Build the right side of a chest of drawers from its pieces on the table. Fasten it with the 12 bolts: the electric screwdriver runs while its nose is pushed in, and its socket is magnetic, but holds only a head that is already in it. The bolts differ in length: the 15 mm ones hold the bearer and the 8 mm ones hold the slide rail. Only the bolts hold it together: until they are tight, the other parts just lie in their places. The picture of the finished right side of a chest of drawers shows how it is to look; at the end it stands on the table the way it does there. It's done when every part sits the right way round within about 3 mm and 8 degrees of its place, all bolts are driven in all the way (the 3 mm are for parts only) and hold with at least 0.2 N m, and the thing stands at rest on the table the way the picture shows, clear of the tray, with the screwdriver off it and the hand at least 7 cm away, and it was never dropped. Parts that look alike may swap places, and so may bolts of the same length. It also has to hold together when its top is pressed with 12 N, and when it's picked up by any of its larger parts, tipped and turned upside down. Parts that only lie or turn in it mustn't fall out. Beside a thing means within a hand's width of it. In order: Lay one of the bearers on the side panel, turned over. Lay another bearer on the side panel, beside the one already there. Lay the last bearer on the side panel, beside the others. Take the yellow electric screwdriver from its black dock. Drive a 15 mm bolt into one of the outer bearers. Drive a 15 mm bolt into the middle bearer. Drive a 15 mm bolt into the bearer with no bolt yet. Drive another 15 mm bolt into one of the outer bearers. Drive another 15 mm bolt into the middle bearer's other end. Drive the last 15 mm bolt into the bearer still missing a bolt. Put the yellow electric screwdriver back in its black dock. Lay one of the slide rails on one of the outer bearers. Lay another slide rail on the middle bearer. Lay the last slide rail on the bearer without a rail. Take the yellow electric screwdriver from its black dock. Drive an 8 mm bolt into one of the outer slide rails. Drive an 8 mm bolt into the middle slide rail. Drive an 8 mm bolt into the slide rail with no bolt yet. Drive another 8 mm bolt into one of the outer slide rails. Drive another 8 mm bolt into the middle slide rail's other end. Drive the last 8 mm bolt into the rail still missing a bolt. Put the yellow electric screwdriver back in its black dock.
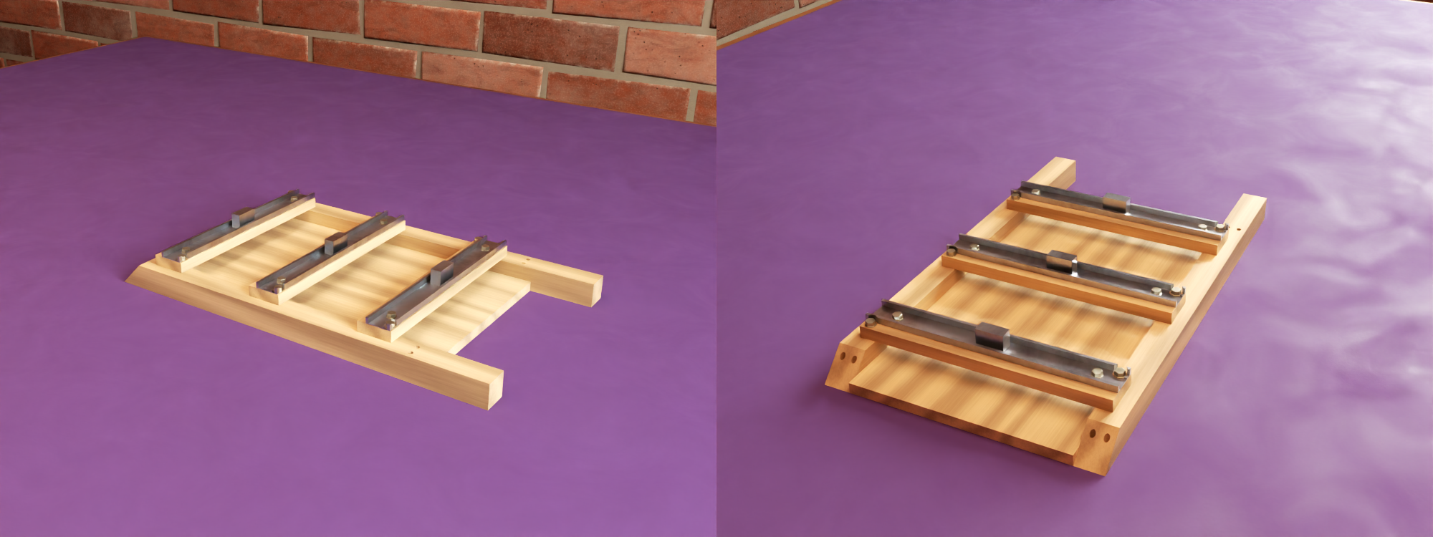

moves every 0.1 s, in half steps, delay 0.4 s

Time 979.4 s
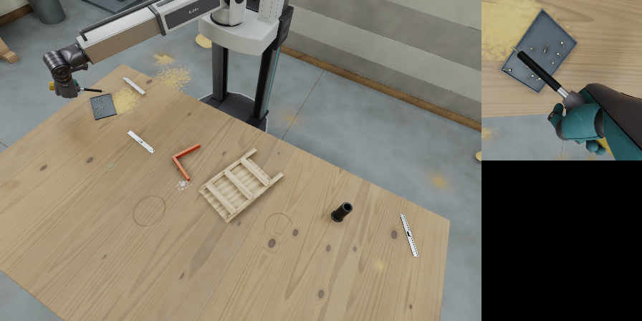C557 R329711477456549575502584446000t536565601i519531573m505529574r491526568l480527568e368658467

hold
hold
hold
Rr500501491
hold
hold
Ri501500495
hold
Rl502500486
Rt498501500
hold
hold
hold
Ri501499495
hold
Rt498502499
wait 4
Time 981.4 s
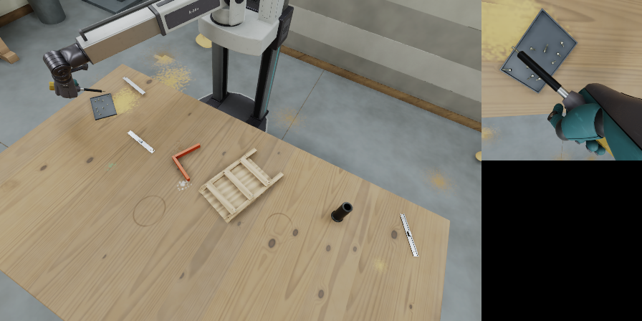C557 R329711477456549575502584446000t536565602i519532574m505529574r492526568l480527568e368658467

hold
hold
Ri500498494
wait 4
Ri501499495l503501485
hold
hold
hold
Rt499503499r501501491
hold
hold
Rt498503498
Rr500501491l502501486
Ri502499495
hold
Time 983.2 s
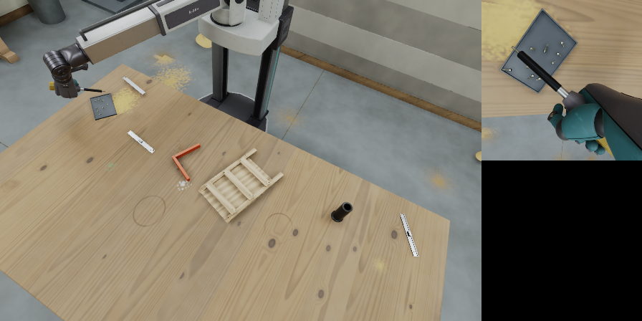C557 R329711477456549575502584446000t536565602i519531574m505529574r492526568l480528568e368658467

hold
Rr499501491
hold
Ri501499494
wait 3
Rt498502499
hold
hold
